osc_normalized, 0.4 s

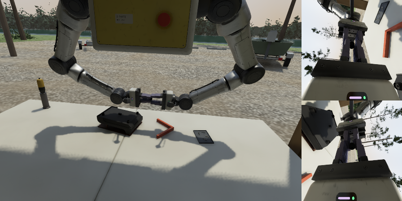R 232 -13 944, 0 100 1, 1 -1 100, 27. L 231 11 945, -1 -100 0, 0 0 -100, 14. Base. Camera -574 -92 1287, 91 10 -40, 13 -99 3

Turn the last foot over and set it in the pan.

[-0.001, -0.075, 0.006, 0.000, 0.000, 0.000, 0.44, 0.004, 0.058, -0.009, 0.040, 0.017, 0.014, 1.00, 0.000, 0.000, 0.000]
